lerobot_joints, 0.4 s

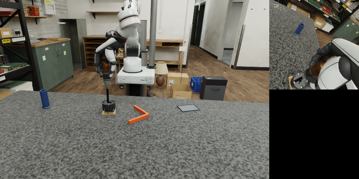R joints -6 32 73 -71 122 85, 633 -59 238, -1 1 -100, -50 -87 0, 28, tips 22 44 175, 33 93 178, 8 94 177, -14 61 79, -31 59 72. Torso joints 457. Base. Camera 1462 178 487, -93 -10 -36, -11 99 1
{"j1.pos": -5.9, "j2.pos": 31.7, "j3.pos": 73.2, "j4.pos": -71.1, "j5.pos": 121.9, "j6.pos": 85.3, "grip.pos": 20, "thumb_x.pos": 22.3, "thumb_y.pos": 44.4, "thumb_z.pos": 175.1, "index_x.pos": 33.2, "index_y.pos": 93.1, "index_z.pos": 177.6, "middle_x.pos": 8.3, "middle_y.pos": 94.2, "middle_z.pos": 177.2, "ring_x.pos": -14.2, "ring_y.pos": 60.9, "ring_z.pos": 79.4, "little_x.pos": -30.8, "little_y.pos": 59.5, "little_z.pos": 71.7, "t1.pos": 456.6, "forward.pos": 0.0, "left.pos": 0.0, "turn_left.pos": 0.0}

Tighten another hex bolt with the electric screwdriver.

{"j1.pos": -5.9, "j2.pos": 31.7, "j3.pos": 73.5, "j4.pos": -70.7, "j5.pos": 121.2, "j6.pos": 85.9, "grip.pos": 9, "thumb_x.pos": 23.5, "thumb_y.pos": 66.0, "thumb_z.pos": 168.1, "index_x.pos": 31.6, "index_y.pos": 83.8, "index_z.pos": 175.7, "middle_x.pos": 8.2, "middle_y.pos": 80.0, "middle_z.pos": 171.6, "ring_x.pos": -14.4, "ring_y.pos": 61.3, "ring_z.pos": 78.9, "little_x.pos": -30.2, "little_y.pos": 59.5, "little_z.pos": 71.8, "t1.pos": 456.6, "forward.pos": 0.0, "left.pos": 0.0, "turn_left.pos": 0.0}
